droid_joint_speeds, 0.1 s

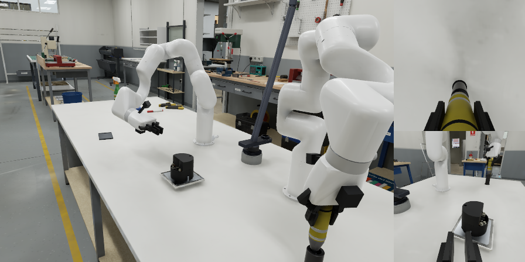R joints -28 23 17 124 52 94 31, 417 -191 928, -37 91 -21, 93 38 1, 14. L joints -13 7 -31 114 9 75 16, 384 608 953, -12 -24 -96, -90 44 0, 37. Camera 908 894 1305, -52 -80 -30, -84 54 3

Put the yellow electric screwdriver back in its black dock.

[0.00, 0.00, 0.00, 0.00, 0.00, 0.00, 0.00, 0.84, -0.01, 0.03, 0.00, 0.00, 0.02, -0.02, -0.02, 1.00]
